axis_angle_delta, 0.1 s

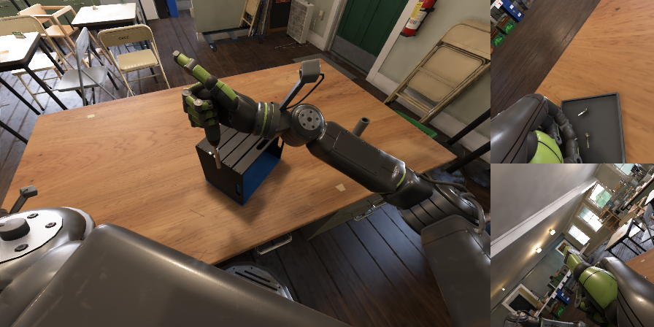R 265 213 430, -81 57 11, 58 80 16, 0, tips 64 95 80, 22 35 62, 5 32 57, -11 29 54, -28 42 70. L 4 685 -1, 3 -8 -100, 28 -96 9, 0, tips 17 -40 106, 19 -53 107, 7 -43 68, -10 -42 60, -21 -41 54. Base. Camera 89 29 608, 56 20 -80, 35 -94 0

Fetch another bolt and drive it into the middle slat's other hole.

right position: 0.0 0.0 0.0; rotation: -0.29 -0.96 0.04 0.3; thumb: 0.0 0.0 0.0; index: 0.0 0.1 -0.1; middle: 0.0 0.3 -0.1; ring: 0.0 0.3 -0.3; little: 0.0 0.0 -0.1
left position: 0.0 0.0 0.1; rotation: -0.89 0.25 -0.38 0.1; thumb: 0.0 -0.1 -0.1; index: 0.0 0.1 0.0; middle: 0.0 0.0 0.1; ring: 0.0 0.0 0.0; little: 0.0 0.0 0.0
base: 0.0 0.0 0.0
